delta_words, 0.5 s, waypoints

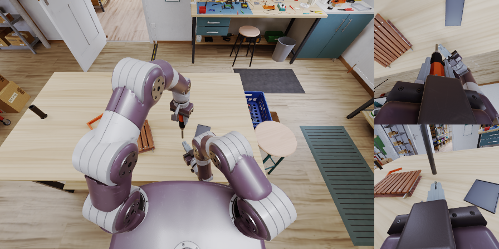R -14 838 417, -47 15 87, 88 3 47, 2. L -24 636 448, 0 100 -2, 89 0 -46, 31. Base. Camera 1720, 0 83 55, 100 0 0

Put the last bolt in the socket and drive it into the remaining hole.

R left 12 down 2 away 10 tipaway 2 ccw 1 tipright 1 close 2 L tipaway 0 close 31 B500500500
